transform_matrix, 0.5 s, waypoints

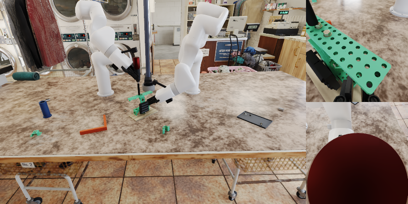R 376 -55 250, 11 70 -71, 99 -14 1, 29. L 336 26 63, -9 -86 -49, -99 11 -1, 12. Camera 1271 55 525, -89 -2 -45, 0 100 -3
right matrix: 0.096 0.989 0.109 0.376 0.699 -0.145 0.700 -0.055 0.709 0.009 -0.706 0.250; gripper: 0.029
left matrix: -0.061 -0.994 -0.092 0.336 -0.491 0.110 -0.864 0.026 0.869 -0.007 -0.495 0.063; gripper: 0.012

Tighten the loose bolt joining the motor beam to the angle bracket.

right matrix: 0.098 0.990 0.101 0.374 0.699 -0.141 0.702 -0.054 0.709 0.001 -0.705 0.243; gripper: 0.000
left matrix: -0.056 -0.995 -0.088 0.334 -0.495 0.104 -0.862 0.027 0.867 -0.005 -0.499 0.059
